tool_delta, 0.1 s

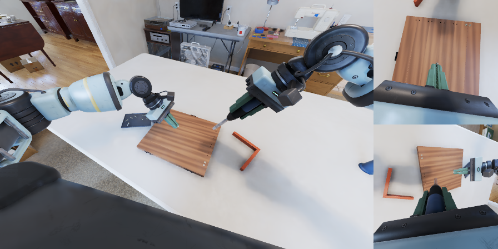R 158 266 274, -48 87 12, -84 -50 21, 32. L -51 420 349, 53 84 -14, -46 14 -88, 2. Base. Head 14 50. Camera 1256, 0 77 64, 100 0 0

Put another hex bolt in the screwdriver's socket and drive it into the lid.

R500500499500500500468 L550495520504518486498 B500500500 E500500
